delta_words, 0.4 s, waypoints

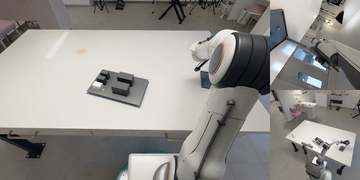R 584 441 594, 92 26 -28, 30 -2 95, 0, tips 93 135 113, 30 49 104, 8 46 83, -16 49 83, -40 55 68. Base. Head 0 50. Camera 592, 0 77 64, 100 0 0

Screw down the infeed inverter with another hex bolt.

R right 6 up 16 near 14 tipaway 2 cw 8 tipleft 5t498500501i500501495m500502498r499503498l500500500
